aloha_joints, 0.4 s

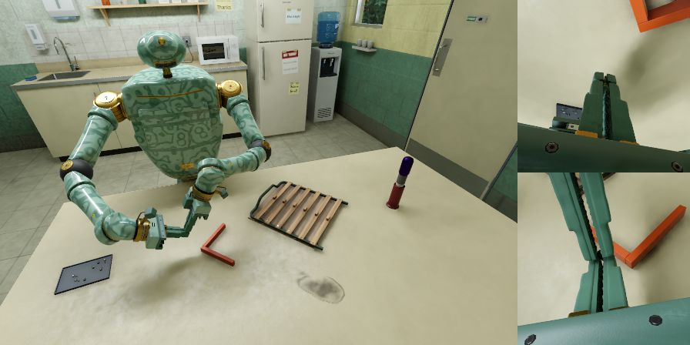R joints 75 23 -78 59 -71 73 -107, 571 -15 79, -15 85 -50, 98 17 -1, 2. L joints 67 16 -54 83 96 -97 0, 568 1 101, 9 -49 -87, 99 17 1, 4. Torso joints 258. Base. Camera 1193 99 692, -81 19 -55, 25 97 -3
[1.165, 0.275, -0.940, 1.441, 1.675, -1.686, 0.003, 0.04, 1.305, 0.396, -1.355, 1.038, -1.232, 1.274, -1.860, 0.02, 0.258, 0.000, 0.000, 0.000]

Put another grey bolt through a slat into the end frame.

[1.164, 0.274, -0.940, 1.439, 1.677, -1.686, 0.003, 0.04, 1.307, 0.391, -1.355, 1.030, -1.232, 1.278, -1.863, 0.15, 0.258, 0.000, 0.000, 0.000]
